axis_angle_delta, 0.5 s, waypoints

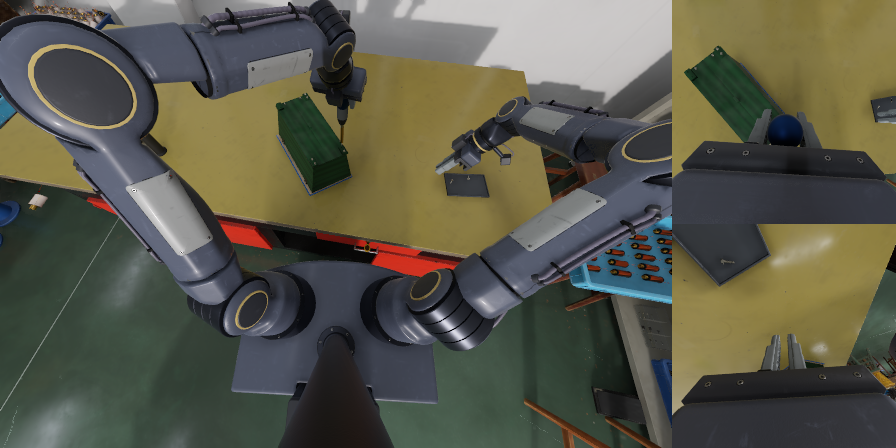R 494 -311 874, -1 44 -90, -93 32 17, 10. L 545 7 1062, 47 -12 -87, -26 -97 0, 35. Base. Camera 31 2 1469, 39 2 -92, 5 -100 0

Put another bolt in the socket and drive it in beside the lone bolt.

right position: 1.4 -5.3 -3.2; rotation: -0.30 -0.29 0.91 51.3
left position: 0.0 0.0 0.1; gripper: 0.0
